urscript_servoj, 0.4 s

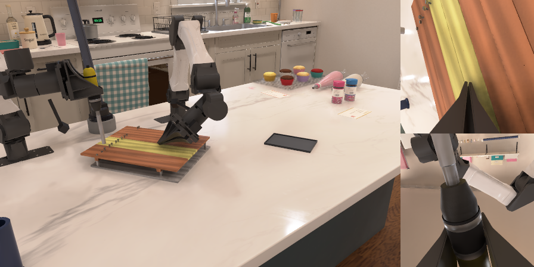R joints 14 -40 159 -38 34 2, 285 -98 980, 34 94 8, -93 35 -8, 32. L joints 20 30 97 46 39 9, 353 45 814, -20 -76 -62, 16 60 -78, 2. Camera 1176 -420 1209, -75 55 -37, 60 80 -3
servoj([0.2446, -0.6943, 2.7803, -0.6575, 0.5977, 0.0333]) # right
rq_move(148) # right
servoj([0.3550, 0.5283, 1.6910, 0.7975, 0.6743, 0.1584]) # left
rq_move(249) # left

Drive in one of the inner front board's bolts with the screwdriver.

servoj([0.2833, -0.7071, 2.7679, -0.5666, 0.6273, 0.0277]) # right
rq_move(182) # right
